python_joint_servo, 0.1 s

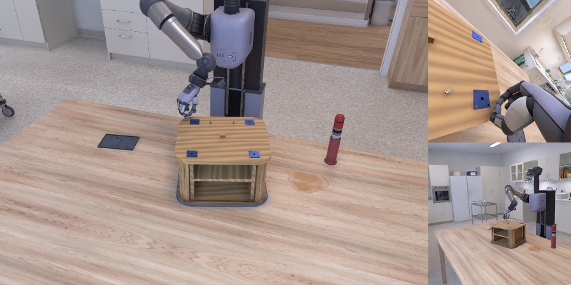R joints 125 19 51 115 76 71 -56, 476 -30 198, 0 0 -100, 88 -48 0, 0, tips 15 34 90, 16 45 91, 6 37 59, -8 34 53. Torso joints 780. Base. Camera 1616 436 912, -79 -25 -56, -31 95 1
arm.servo_j([2.175, 0.325, 0.884, 2.006, 1.320, 1.245, -0.982])
arm.gripper.move(0.000)
arm.move_thumb(0.015, 0.034, 0.090)
arm.move_index(0.016, 0.045, 0.091)
arm.move_middle(0.006, 0.037, 0.059)
arm.move_ring(-0.008, 0.034, 0.053)
torso.move(0.780)
base.move(0.000, 0.000, 0.000)

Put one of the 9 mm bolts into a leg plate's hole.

arm.servo_j([2.170, 0.317, 0.886, 1.997, 1.322, 1.245, -0.982])
arm.move_thumb(0.015, 0.035, 0.089)
arm.move_ring(-0.008, 0.035, 0.052)
